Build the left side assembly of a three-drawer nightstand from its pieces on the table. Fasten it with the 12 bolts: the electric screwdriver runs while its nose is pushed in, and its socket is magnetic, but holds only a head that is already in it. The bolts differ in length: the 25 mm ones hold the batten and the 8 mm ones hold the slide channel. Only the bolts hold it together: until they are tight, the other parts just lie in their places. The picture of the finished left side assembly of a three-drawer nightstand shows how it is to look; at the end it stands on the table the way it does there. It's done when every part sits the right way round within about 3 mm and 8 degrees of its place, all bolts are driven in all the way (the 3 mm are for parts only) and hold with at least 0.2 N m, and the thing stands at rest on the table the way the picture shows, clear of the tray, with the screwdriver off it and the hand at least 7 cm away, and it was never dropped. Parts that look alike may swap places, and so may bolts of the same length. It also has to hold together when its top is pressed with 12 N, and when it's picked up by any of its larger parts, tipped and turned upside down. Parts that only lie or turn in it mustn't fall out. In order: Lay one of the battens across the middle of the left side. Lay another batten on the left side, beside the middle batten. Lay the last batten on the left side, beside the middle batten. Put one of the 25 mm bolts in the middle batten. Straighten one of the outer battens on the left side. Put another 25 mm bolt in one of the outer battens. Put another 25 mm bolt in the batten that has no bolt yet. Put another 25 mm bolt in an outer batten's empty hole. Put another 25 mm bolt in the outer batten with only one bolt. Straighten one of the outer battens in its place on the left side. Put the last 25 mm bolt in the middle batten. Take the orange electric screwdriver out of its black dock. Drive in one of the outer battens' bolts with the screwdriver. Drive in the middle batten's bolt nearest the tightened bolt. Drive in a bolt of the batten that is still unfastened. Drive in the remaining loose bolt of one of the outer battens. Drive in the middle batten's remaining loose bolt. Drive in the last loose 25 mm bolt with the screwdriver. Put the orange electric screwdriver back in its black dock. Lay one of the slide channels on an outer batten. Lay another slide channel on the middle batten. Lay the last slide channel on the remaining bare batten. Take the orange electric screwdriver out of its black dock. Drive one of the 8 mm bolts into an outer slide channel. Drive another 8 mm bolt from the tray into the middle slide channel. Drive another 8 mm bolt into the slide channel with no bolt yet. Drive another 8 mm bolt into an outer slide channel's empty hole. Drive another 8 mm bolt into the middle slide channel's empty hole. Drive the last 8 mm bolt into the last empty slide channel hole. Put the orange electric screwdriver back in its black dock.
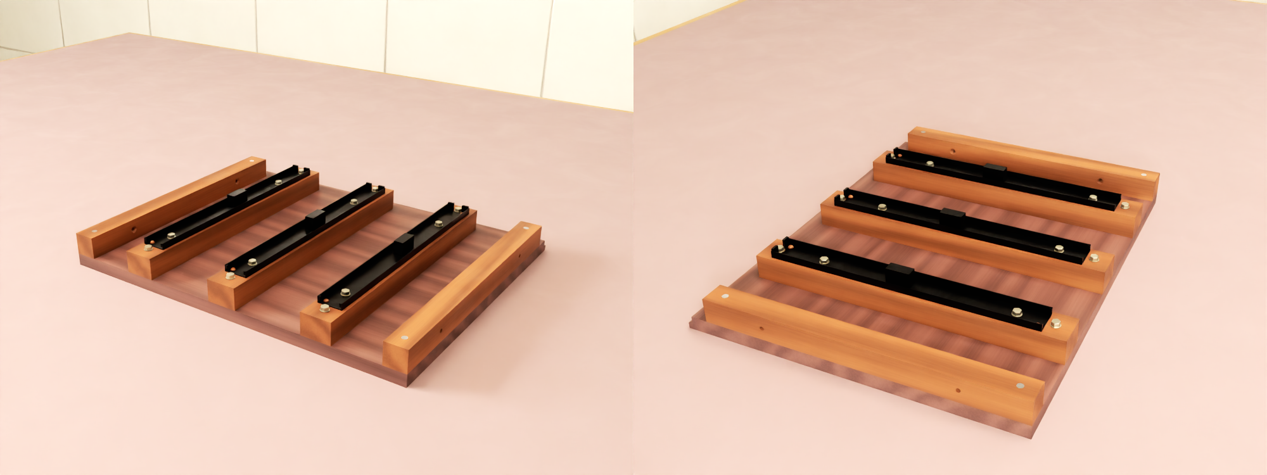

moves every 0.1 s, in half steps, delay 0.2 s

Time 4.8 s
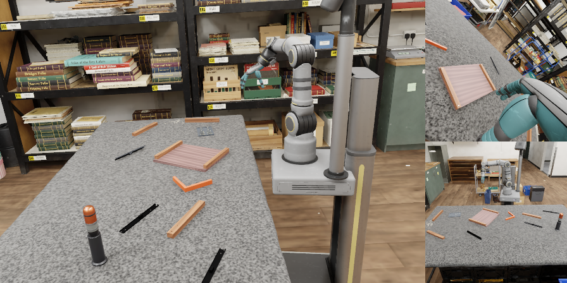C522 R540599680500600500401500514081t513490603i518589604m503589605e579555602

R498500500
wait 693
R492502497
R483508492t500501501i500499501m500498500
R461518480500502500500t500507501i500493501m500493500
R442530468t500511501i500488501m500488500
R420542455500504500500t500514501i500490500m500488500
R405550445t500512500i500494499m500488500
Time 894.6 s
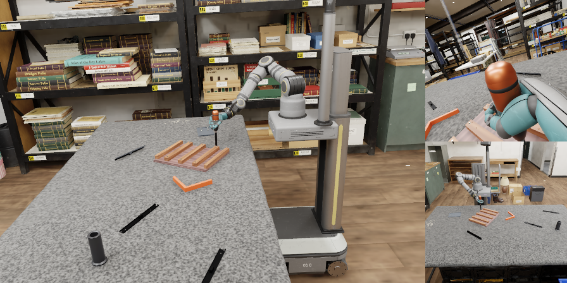C522 R490649682482543412402497519000t514531601i517538604m503535601e570591766

hold
hold
R500506500
hold
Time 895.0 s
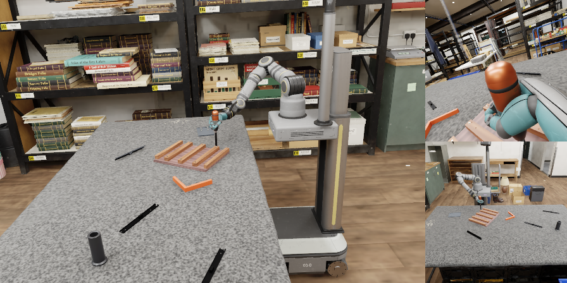C522 R490650682482543412402497519000t513531601i517538604m503535601e570591766

hold
hold
hold
hold
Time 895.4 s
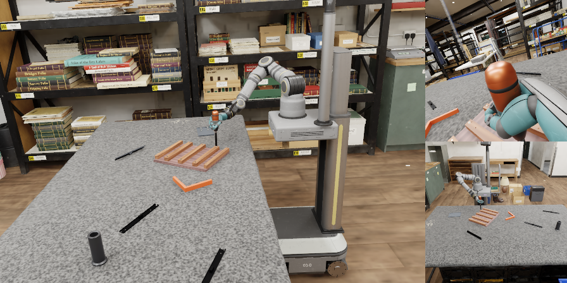C522 R490650682482543412402497519000t513531601i517538604m503535601e570591766

R500506500
hold
hold
hold
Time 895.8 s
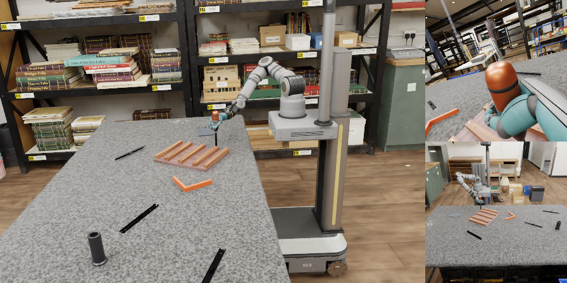C522 R490650682482543412402497519000t513531601i517538604m503535601e570591766

hold
hold
hold
R500506500
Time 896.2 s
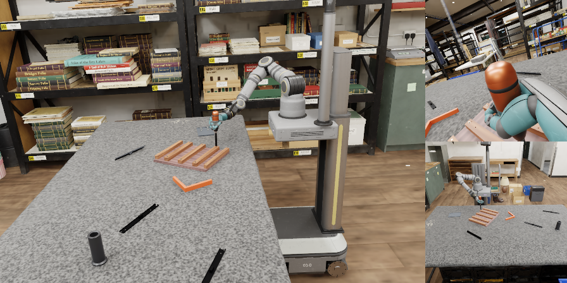C522 R490650682482543412402497519000t513531601i517538604m503535601e570591766

hold
hold
hold
hold
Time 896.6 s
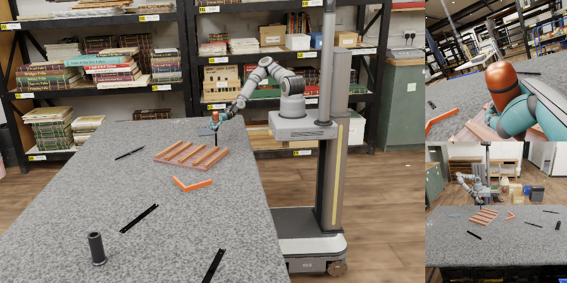C522 R490650682482543412402497519000t513531601i517538604m503535601e570591766

hold
R498506500
hold
hold
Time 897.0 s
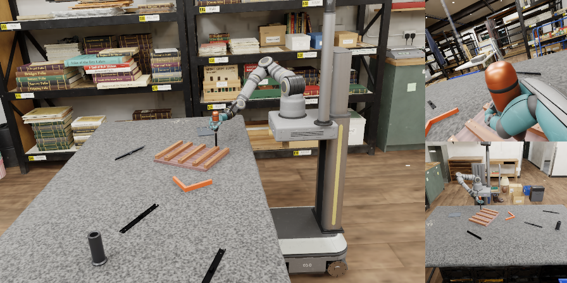C522 R490650682482543412402497519000t513531601i517538604m503535601e570591766

hold
R500504500
hold
hold
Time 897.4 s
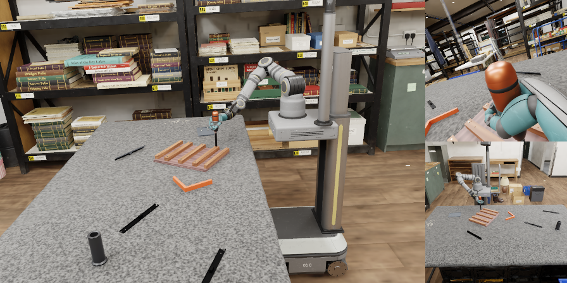C522 R490651682482543412402497519000t513531601i517538604m503535601e570592766

hold
hold
hold
Re520556520
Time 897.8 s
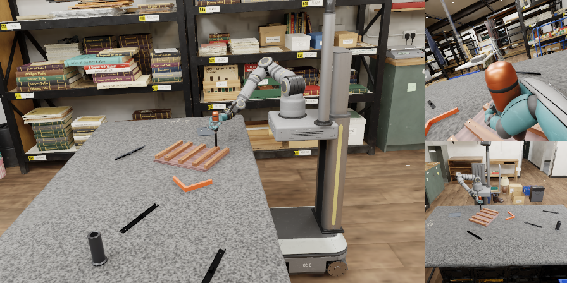C522 R490651682482543412402497519000t513531601i517538604m503535601e570592766

hold
R500504500
hold
R500506500
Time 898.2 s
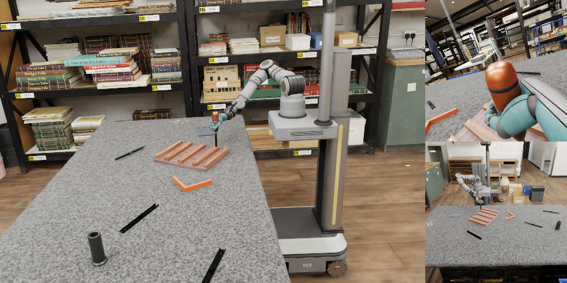C522 R490651682481543412402497519000t513531601i517538604m503535601e572596767

hold
R500506500
hold
hold
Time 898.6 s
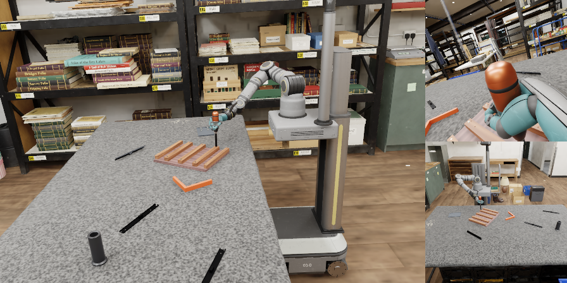C522 R490651682481543412402497519000t513531601i517538604m503535601e573598768

hold
hold
hold
hold
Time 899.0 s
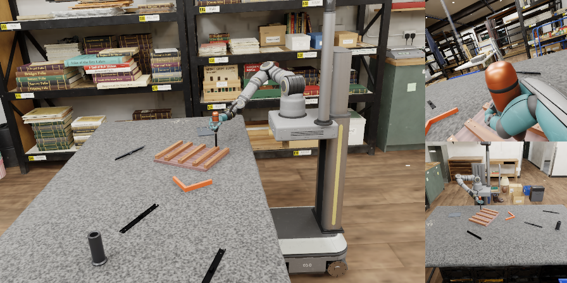C522 R490651682481543412402497519000t513531601i517538604m503535601e573598768

hold
hold
hold
R500506500
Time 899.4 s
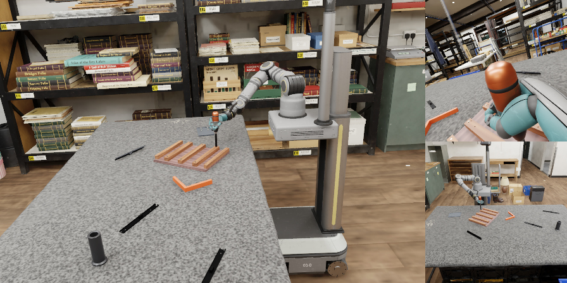C522 R490651682481543412402497519000t513531601i517538604m503535601e573598768

hold
hold
hold
hold
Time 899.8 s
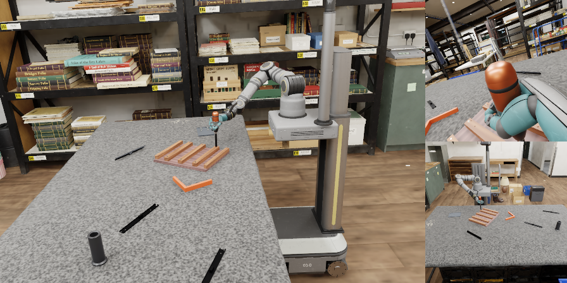C522 R490651682482543412402497519000t513531601i517538604m503535601e573599768

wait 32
R498502498
R498498498
R500492500
R500484500
R500474502
